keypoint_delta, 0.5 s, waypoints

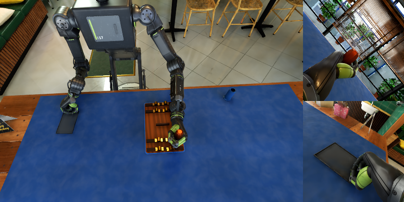R -512 823 438, 4 97 -24, -98 -1 -18, 0, tips 18 38 106, 19 51 108, 7 43 71, -10 41 63, -21 39 57. L 51 620 174, -70 -6 -71, -71 11 70, 0, tips 35 -64 102, 20 -37 68, 6 -36 68, -9 -32 63, -22 -31 61. Base. Camera 824, -2 85 53, 100 2 0

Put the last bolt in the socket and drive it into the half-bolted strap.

R500489500t500505498i501497498m500500495r500500496l500502497 L500499500500501500500501500t500498499i501490491m500490491r499489490l500490485 B500500500
